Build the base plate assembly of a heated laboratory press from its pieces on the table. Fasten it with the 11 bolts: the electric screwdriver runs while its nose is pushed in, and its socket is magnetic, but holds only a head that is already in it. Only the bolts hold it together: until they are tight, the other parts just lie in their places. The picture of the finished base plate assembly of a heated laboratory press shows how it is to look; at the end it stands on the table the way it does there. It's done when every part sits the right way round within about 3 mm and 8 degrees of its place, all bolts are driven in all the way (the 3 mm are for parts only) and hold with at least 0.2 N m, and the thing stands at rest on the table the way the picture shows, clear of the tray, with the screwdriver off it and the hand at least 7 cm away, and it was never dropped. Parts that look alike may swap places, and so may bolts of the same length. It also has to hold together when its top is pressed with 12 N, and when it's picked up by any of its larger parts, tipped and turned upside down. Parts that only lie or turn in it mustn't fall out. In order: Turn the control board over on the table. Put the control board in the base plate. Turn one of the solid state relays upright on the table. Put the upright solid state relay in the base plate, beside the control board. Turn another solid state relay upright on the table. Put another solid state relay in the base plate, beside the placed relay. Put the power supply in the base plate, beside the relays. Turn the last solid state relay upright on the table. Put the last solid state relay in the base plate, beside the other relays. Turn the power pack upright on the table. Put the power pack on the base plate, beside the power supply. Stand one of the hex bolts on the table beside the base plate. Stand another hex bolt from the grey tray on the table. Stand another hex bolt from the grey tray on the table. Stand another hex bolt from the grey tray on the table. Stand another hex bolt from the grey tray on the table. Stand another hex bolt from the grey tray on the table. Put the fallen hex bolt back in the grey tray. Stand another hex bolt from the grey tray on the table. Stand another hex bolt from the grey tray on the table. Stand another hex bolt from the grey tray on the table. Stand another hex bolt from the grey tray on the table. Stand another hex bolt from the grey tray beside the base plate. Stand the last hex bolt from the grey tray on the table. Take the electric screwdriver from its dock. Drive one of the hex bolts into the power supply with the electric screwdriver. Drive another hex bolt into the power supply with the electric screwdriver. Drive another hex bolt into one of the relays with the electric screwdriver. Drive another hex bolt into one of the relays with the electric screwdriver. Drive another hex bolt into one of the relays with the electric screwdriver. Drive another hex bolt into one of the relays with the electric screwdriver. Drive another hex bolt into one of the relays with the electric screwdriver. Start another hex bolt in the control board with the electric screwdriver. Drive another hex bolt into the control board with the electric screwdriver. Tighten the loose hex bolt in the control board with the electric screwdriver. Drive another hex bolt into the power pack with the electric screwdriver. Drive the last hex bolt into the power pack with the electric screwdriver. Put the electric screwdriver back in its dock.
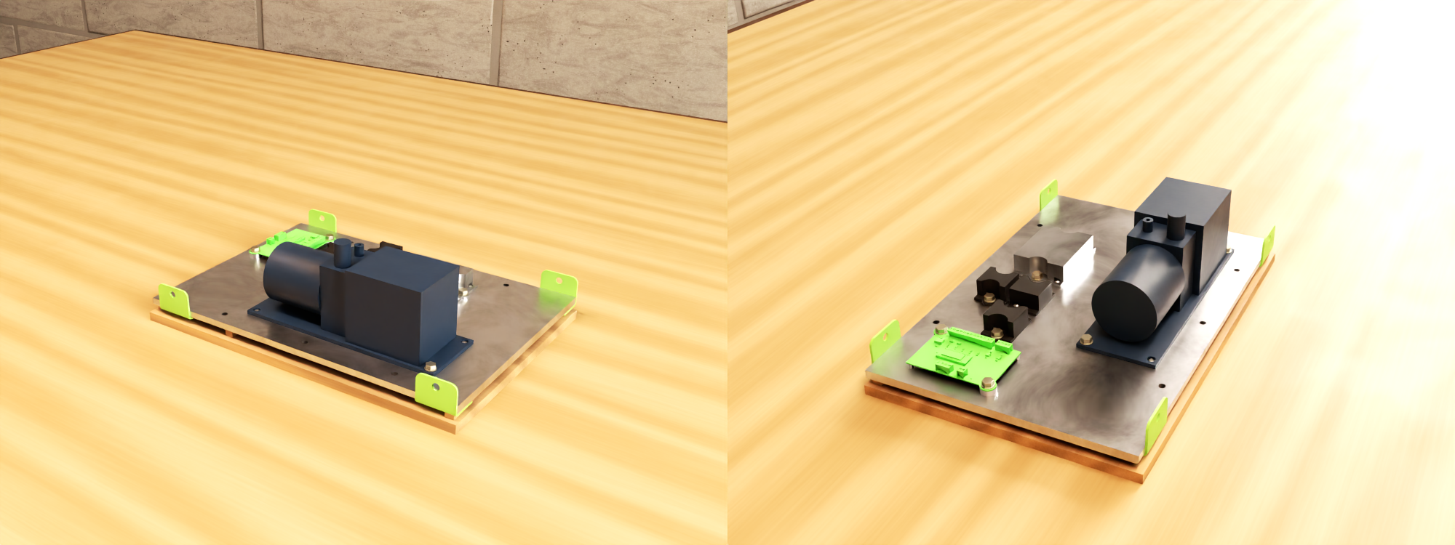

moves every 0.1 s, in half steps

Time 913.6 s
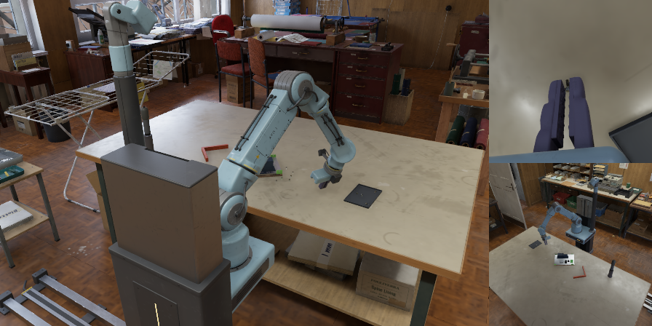C527 R570691575479593532586502551006e533582535

R444502520479476488500
R444502520480476486500
R445502520480474486500
R445500520479474484500
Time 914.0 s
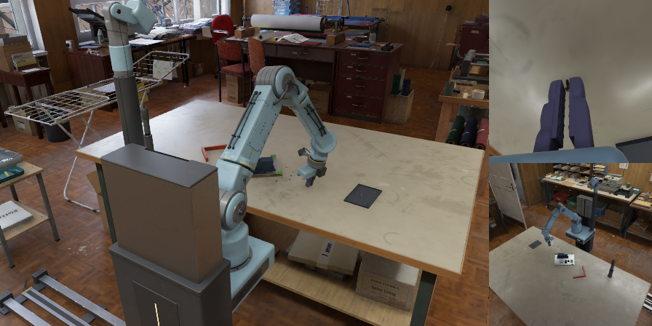C527 R557692580484598513575503567006e520580544

R447500519481476483500
R447500519483474483500
R450502520483474483500
R448502521485476482500
